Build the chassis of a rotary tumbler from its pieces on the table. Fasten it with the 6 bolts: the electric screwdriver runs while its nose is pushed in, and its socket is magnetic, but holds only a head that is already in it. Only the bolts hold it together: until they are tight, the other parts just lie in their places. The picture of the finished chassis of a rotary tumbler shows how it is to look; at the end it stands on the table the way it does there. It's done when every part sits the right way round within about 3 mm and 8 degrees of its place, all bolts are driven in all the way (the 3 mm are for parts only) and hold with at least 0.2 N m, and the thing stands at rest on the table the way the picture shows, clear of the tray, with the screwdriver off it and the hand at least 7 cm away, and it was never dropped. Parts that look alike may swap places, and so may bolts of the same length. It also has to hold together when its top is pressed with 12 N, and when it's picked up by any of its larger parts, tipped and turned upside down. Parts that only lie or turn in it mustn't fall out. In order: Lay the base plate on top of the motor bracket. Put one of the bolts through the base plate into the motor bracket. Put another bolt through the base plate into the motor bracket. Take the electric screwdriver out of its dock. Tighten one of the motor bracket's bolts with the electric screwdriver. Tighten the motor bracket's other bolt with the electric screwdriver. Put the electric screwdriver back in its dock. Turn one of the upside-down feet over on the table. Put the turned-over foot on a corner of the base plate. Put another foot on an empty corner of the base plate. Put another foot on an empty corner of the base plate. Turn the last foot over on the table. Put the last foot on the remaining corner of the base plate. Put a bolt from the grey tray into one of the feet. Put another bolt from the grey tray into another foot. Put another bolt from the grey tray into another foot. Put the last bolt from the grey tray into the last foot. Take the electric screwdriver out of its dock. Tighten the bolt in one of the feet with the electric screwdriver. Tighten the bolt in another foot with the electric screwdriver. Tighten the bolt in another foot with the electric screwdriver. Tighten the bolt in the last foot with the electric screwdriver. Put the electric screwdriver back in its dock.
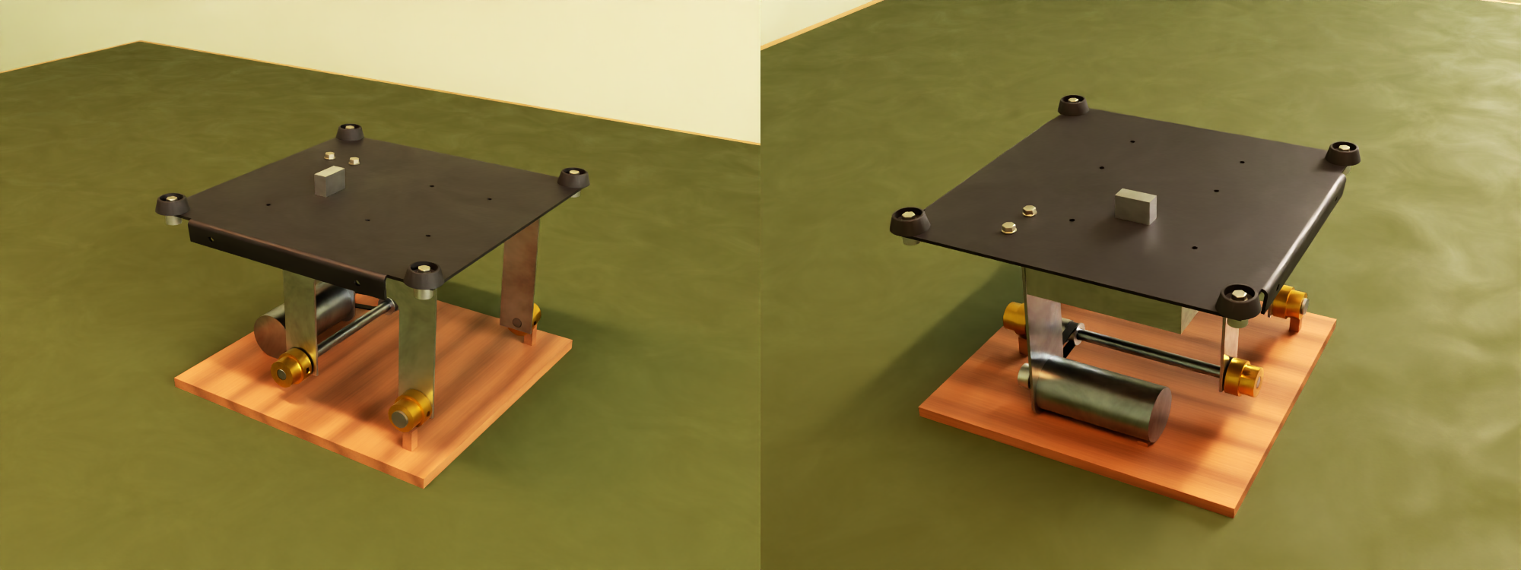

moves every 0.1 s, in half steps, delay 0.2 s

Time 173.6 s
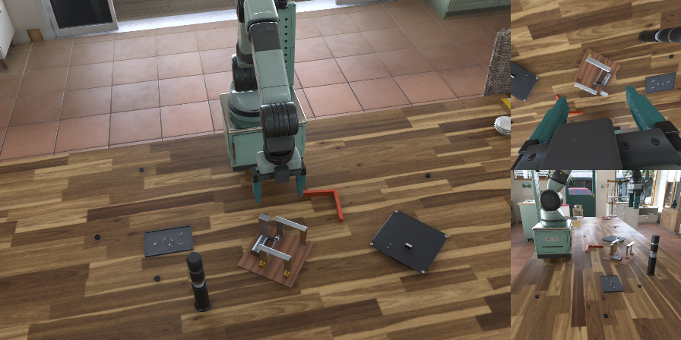C544 R507718454500600499402500482094e496627528

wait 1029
R508490501500498500500
R518482503500496500460
R544498508500490500460
R571524510500486500460
R585546513500482500460
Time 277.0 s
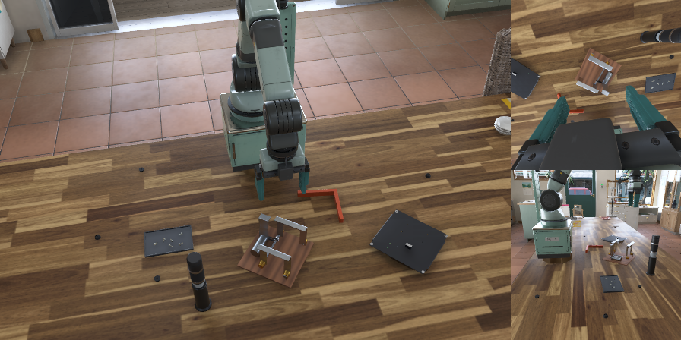C544 R512716454500600499402500478086e497626529

R589556515500480500460
R589562517500480500471
R591564518500482500500
R589562515500482500500
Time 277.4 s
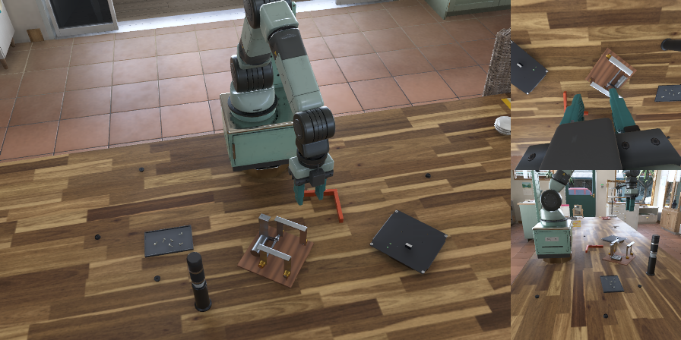C544 R531728458500600500407500464029e505630525

R591564514500480498500
R587562513500482498500
R589564517500482500500
R587562517498480500500
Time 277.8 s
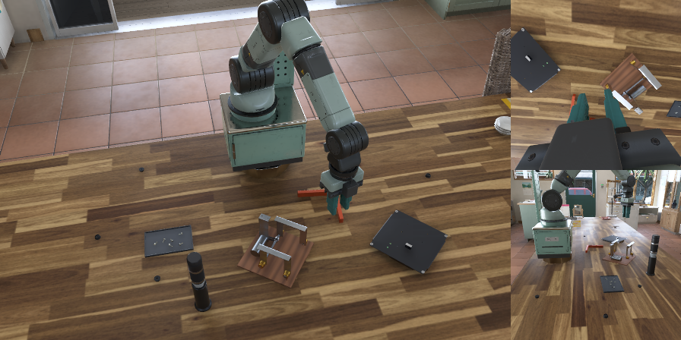C544 R551742461501600500412501452028e515637518

R587562515498480500500
R587562515500482498500
R589564515500482498500
R591566518500480500500
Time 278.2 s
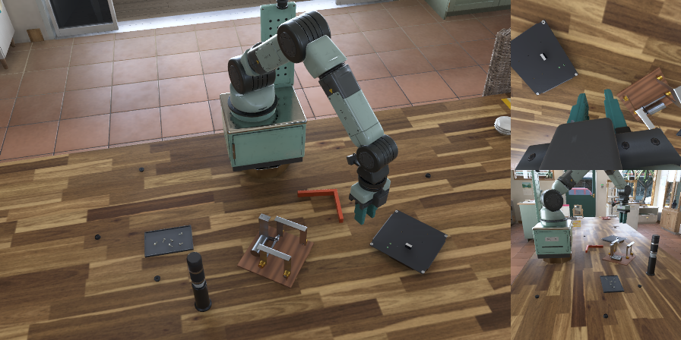C544 R570755464501600500420500440028e527647514

R587562515500482500500
R585564513500482500500
R583566513498482498500
R575568512498484498500
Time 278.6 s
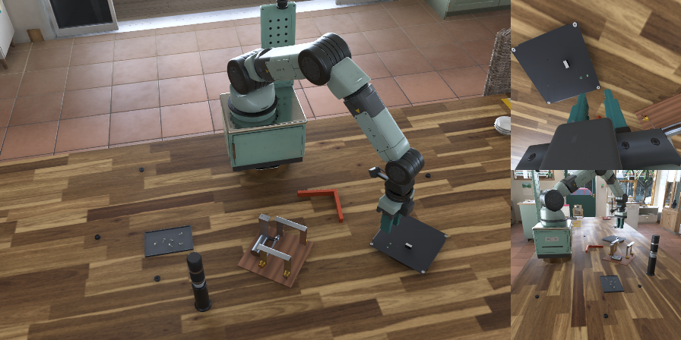C544 R590769468500600501430500429028e540662511

R563566509498486500500
R544560508500490500500
R520546504
R506526499
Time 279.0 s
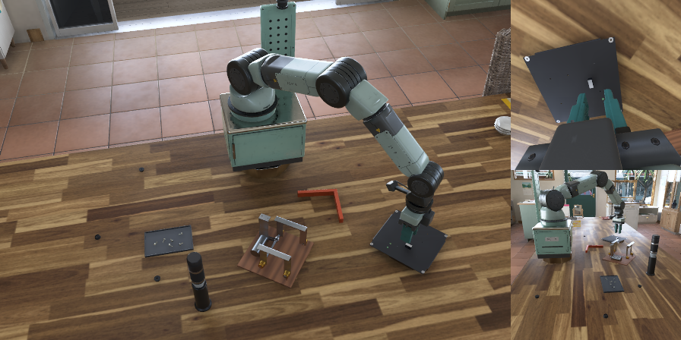C544 R603784470500600500438500422028e550678510

hold
hold
hold
hold
hold
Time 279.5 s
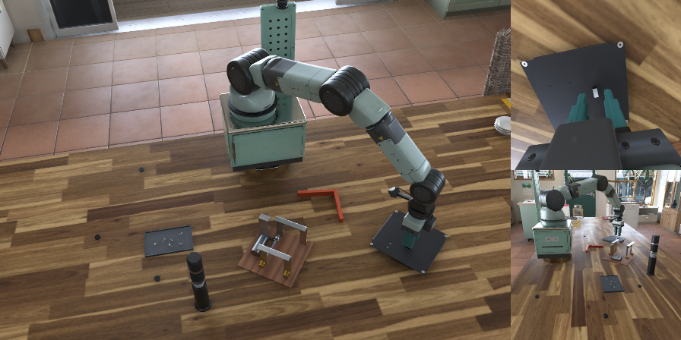C544 R604787470501600500438500422028e551681510

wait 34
R500506502500498500500
R500516502
R500524502
R500524500
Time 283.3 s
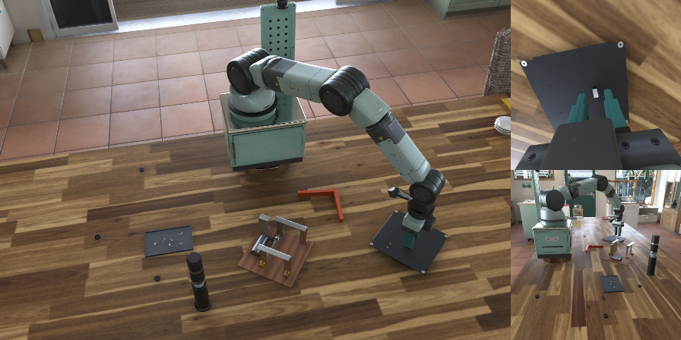C544 R604789470501600500438501421028e551682510

R500522500
R500516500
R500510500
R500508500
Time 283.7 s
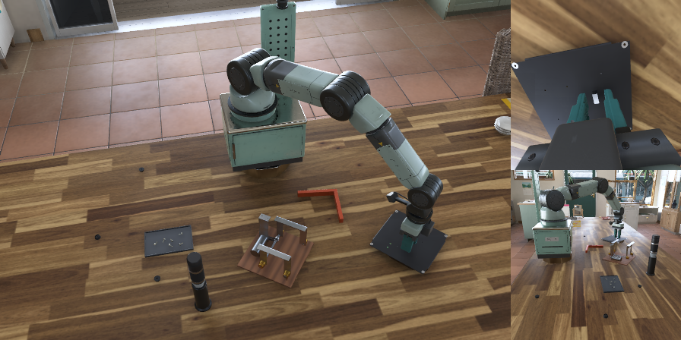C544 R604793470501600500438501421028e552685509

R500506500
R500504500
R500502500
hold
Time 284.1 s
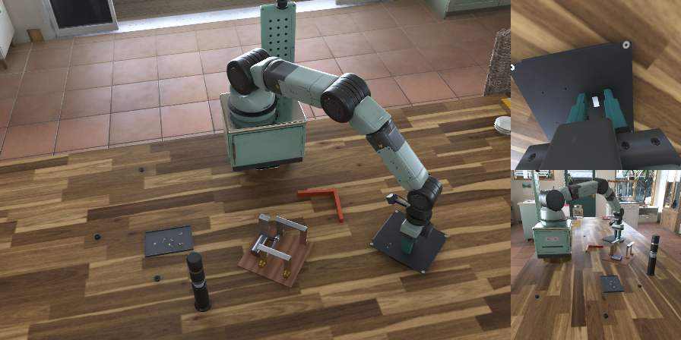C544 R604795470501600500438500421028e552686509

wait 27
R500500500500500500472
hold
hold
hold
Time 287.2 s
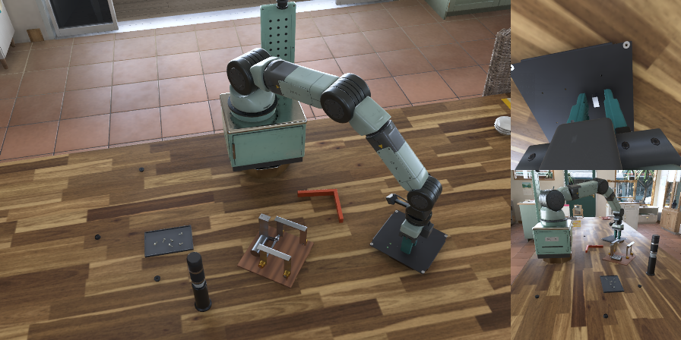C544 R604795470501600500438500421019e552686509

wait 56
R500496500
R500484500
R500478500
R502480498
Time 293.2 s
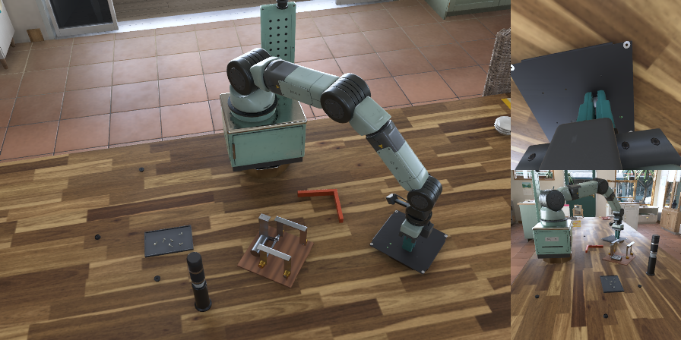C544 R604795470500600500438500421008e552685509

R502486500
hold
hold
hold
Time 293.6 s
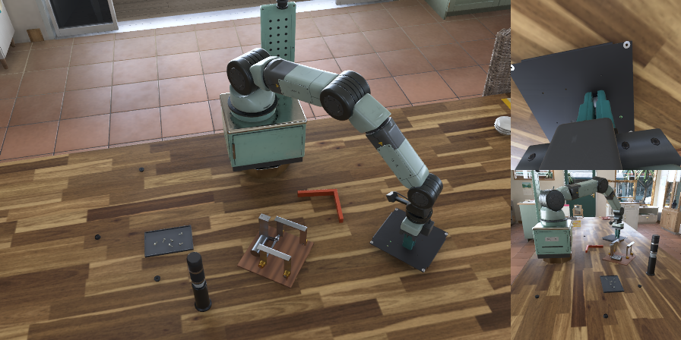C544 R604792470501600500438500421008e552684509

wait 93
R500492500
R498476498
R490460497500504500500
R467444489498512500500
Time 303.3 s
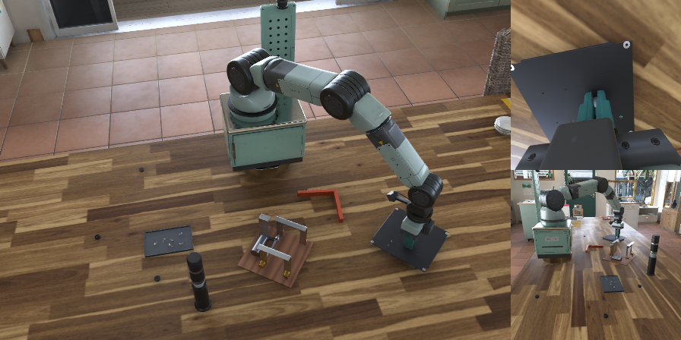C544 R604791470501600500438500421008e551682510

R443438483500520500500
R424440476500526500500
R414448475500530500500
R406450474500532500500
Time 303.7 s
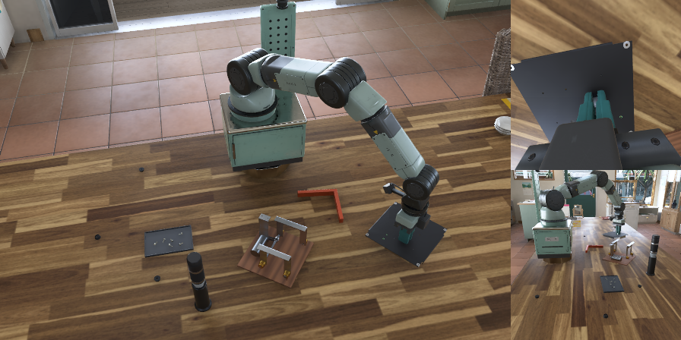C544 R595780468501600500430500429008e544669509

R404454476502532500500
R405458480502532500500
R403460482500534502500
R401462486500536502500
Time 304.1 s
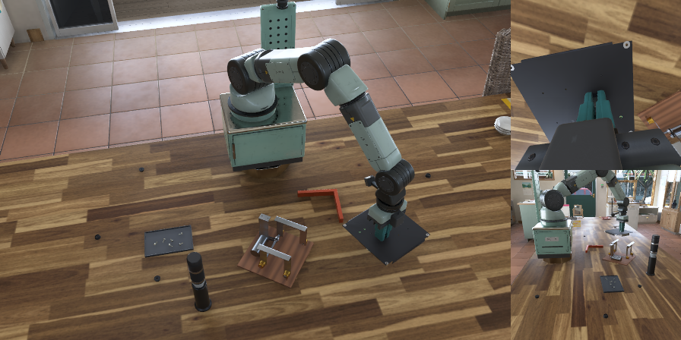C544 R575770462501600500415501447008e532656509

R400466492500536500500
R398468496500536500500
R400472500500536500500
R397476505500538500500
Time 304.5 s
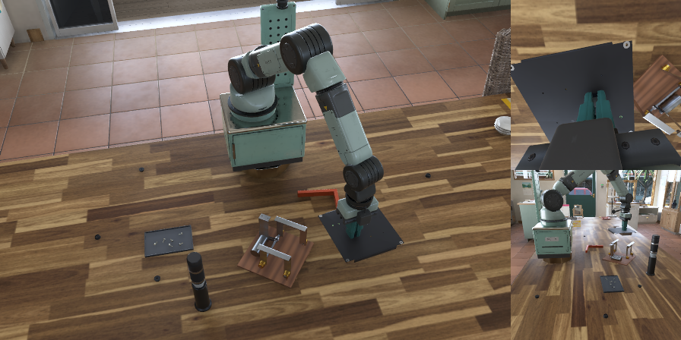C544 R553763460501600499404501473008e521646511

R393478509500540500500
R396482515500540500500
R398486520502540500500
R396492525502542502500
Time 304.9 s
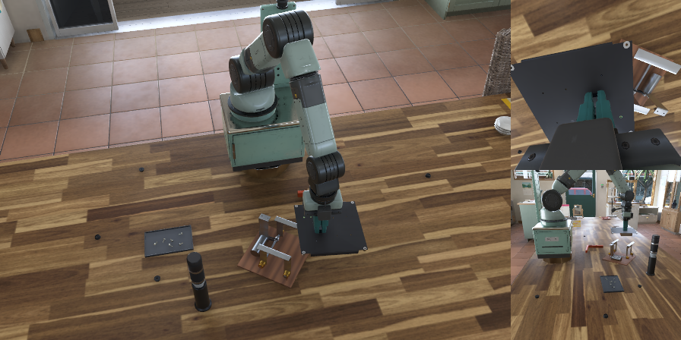C544 R530759461501600499400501501008e511639515

R401498530500542502500
R407506532500540500500
R421512528500532500500
R448522518500520500500
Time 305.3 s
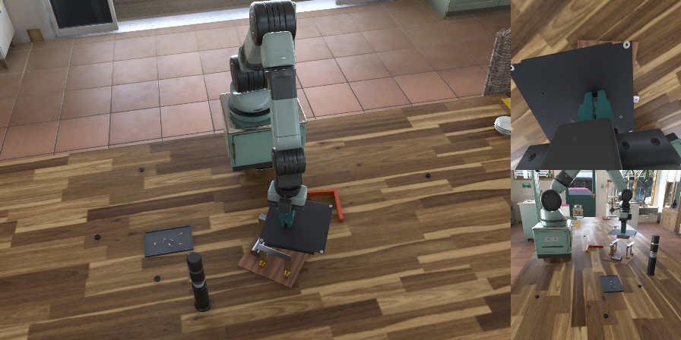C544 R508759467500600499405500533008e502635518

R477524508500510500500
R494512503
hold
hold
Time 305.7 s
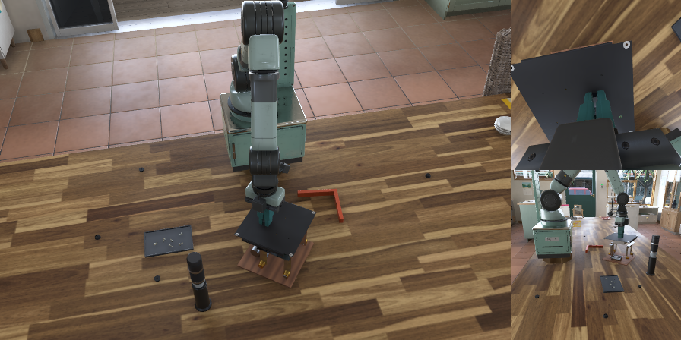C544 R498764471500600499411501545008e499636515

hold
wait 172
R500498500
R502506500
R502516502502500500500
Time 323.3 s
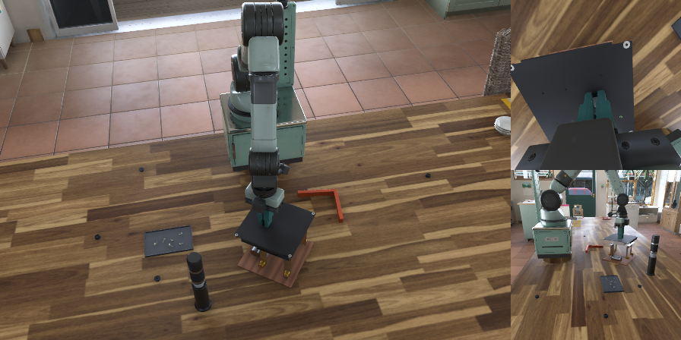C544 R498764471500600499411501545008e499636515

R502520502
R502518500
R500514500
R500512500
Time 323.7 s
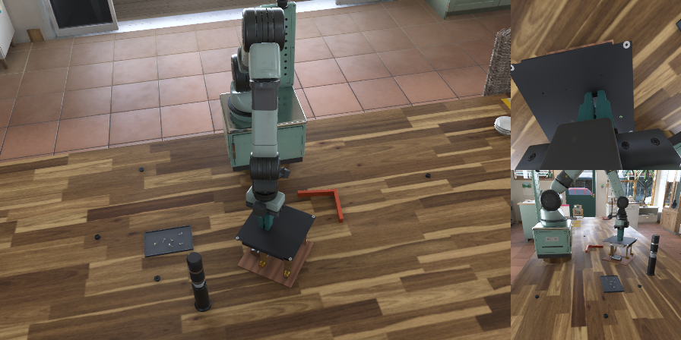C544 R499769471500600500411500545008e500639512

R500508500
R500506500
R500504500
R500502500
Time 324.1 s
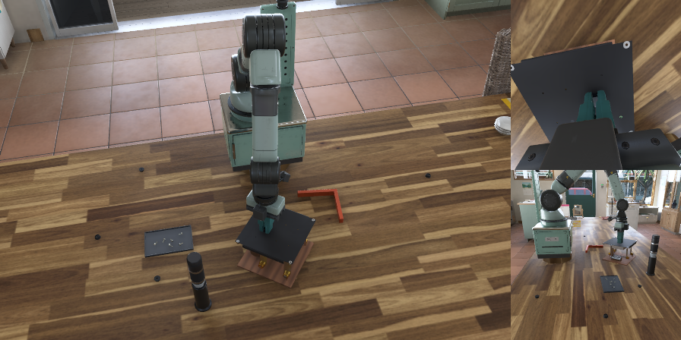C544 R499772471500600500411500545008e500641510

R500500500
R500500500
hold
R500498500
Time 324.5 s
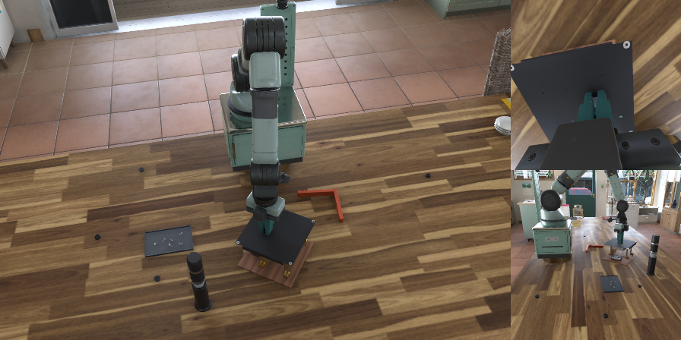C544 R499773471500600499411500545008e500642509

hold
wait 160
R500502500500500500516
hold
hold
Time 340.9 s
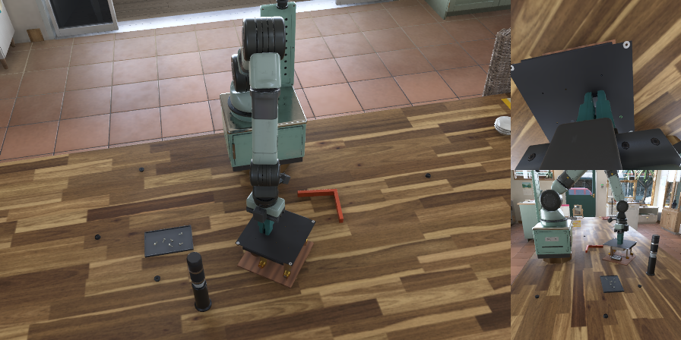C544 R499773471500600500411500545009e500642509

hold
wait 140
R500496500
R500484500
R496468500500500500486
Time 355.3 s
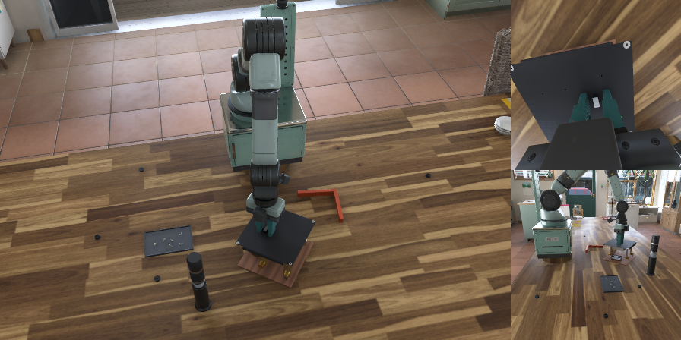C544 R499773471500600500411500545024e500642509

R476458498
R452460494500502500500
R427476488
R407494486498502500500
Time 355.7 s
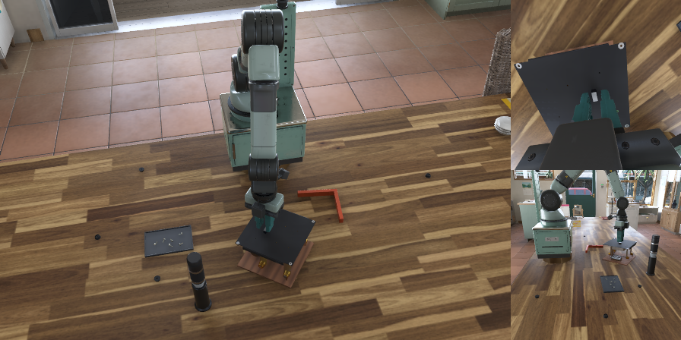C544 R495766471500600499411500545009e497637514

R397506487
R397512489498502502500
R402516496498502502500
R400520500496502502500
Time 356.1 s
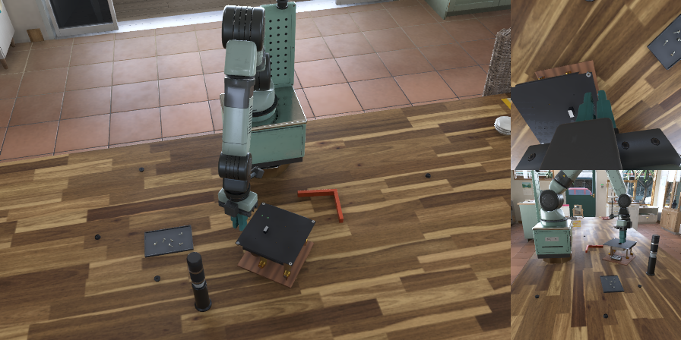C544 R475765468500600498411501547009e484638512

R399526504496502504500
R405530508496502504500
R403532512496502504500
R406534516496502504500
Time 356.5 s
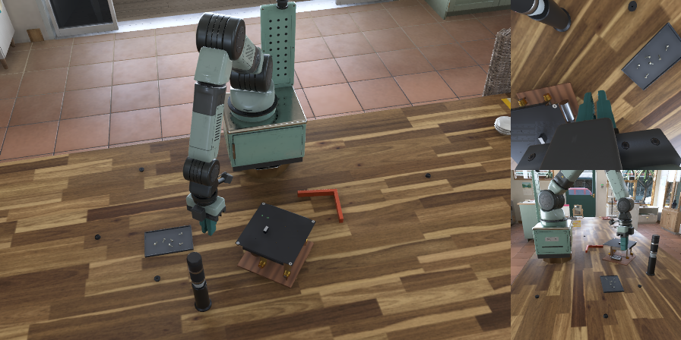C544 R453770468498600496412500548009e470643511

R408538518494502503500
R410540521494502503500
R412544523494502503500
R418546523
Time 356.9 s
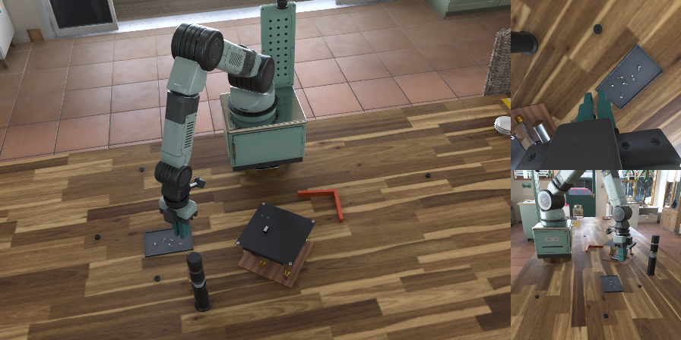C544 R433778472496600492413500549009e455649511

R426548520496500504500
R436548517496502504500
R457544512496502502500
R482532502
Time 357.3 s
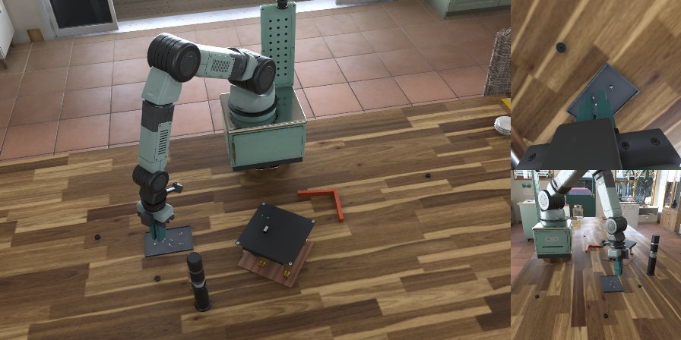C544 R415788477493599489413500550009e441659513

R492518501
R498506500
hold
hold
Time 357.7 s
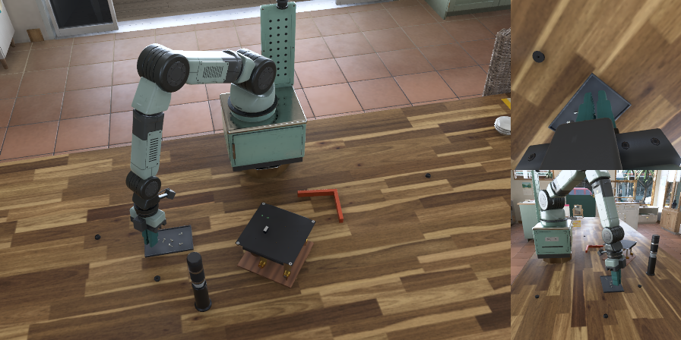C544 R411794478493599488414500550009e437663513

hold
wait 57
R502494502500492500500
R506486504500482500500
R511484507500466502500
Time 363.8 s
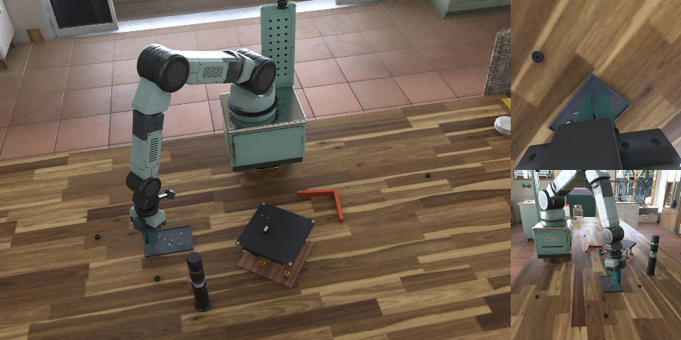C544 R411794478493599487413500548009e437662513

R517490507498448502500
R521496510498438500500
R523498512498434500500
R525498512498432500500
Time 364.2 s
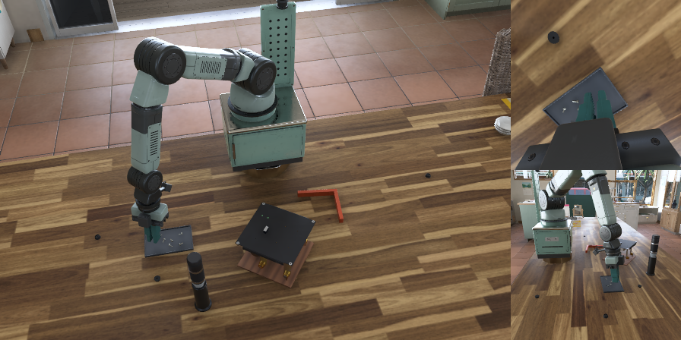C544 R415791479497599485401500516009e434659519

R525498512498432500500
R525500514498432498500
R525502514498432498500
R525502512498432498500
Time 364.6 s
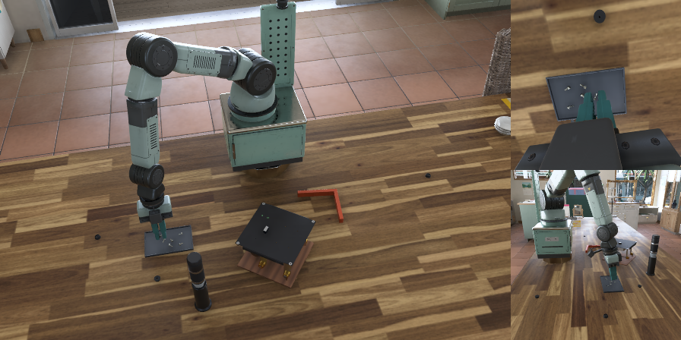C544 R421791482506599484407500464009e427660526

R525502514498432498500
R525502514498432498500
R523502514498434500500
R523502514500434498500
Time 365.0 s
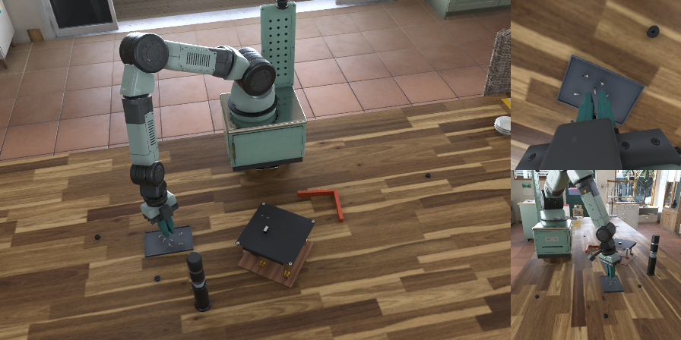C544 R426792485514598488437500423009e421662532

R525502514500434498500
R523502514498436498500
R521504516500436498500
R521506516500436498500
